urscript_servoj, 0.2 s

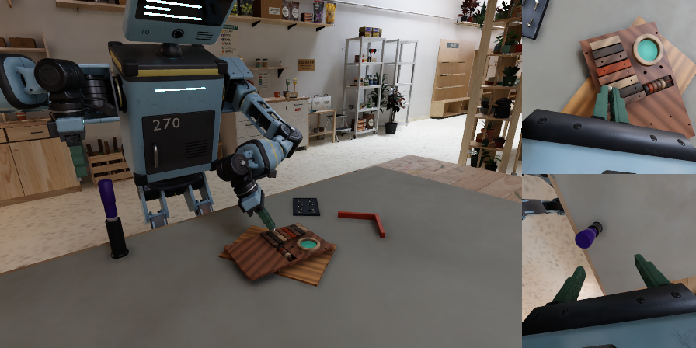R joints 118 77 -87 134 -81 96 -29, 338 -331 282, 0 0 -100, 100 -7 0, 85. L joints 75 14 -79 89 32 -107 123, 498 107 55, 28 41 -87, 82 -57 0, 6. Torso joints 458. Base. Camera 1143 -336 472, -80 51 -31, 55 83 -3
servoj([2.0563, 1.3478, -1.5200, 2.3344, -1.4213, 1.6814, -0.5021]) # right
rq_move(57) # right
servoj([1.3082, 0.2525, -1.3828, 1.5595, 0.5518, -1.8718, 2.1407]) # left
rq_move(241) # left
set_torso([0.458])
set_base([0.000, 0.000, 0.0000])

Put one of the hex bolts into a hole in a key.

servoj([1.3057, 0.2512, -1.3841, 1.5542, 0.5489, -1.8672, 2.1403]) # left
rq_move(255) # left
set_base([0.000, 0.000, -0.0001])
